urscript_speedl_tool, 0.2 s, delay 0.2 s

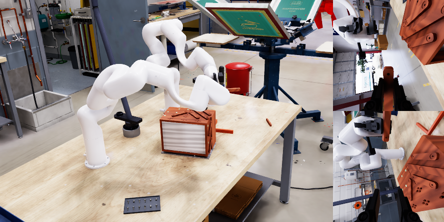R 120 584 1538, -24 32 92, 8 95 -31, 30. L 214 609 1701, 6 28 -96, -2 96 28, 16. Camera 907, -3 39 92, 100 7 0

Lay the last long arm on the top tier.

speedl(in_tool([0.011, -0.026, -0.043, 0.43, 0.57, 0.11]), a=5) # right
rq_move(168) # right
speedl(in_tool([0.147, -0.105, 0.138, 0.40, 0.38, 0.06]), a=5) # left
rq_move(255) # left
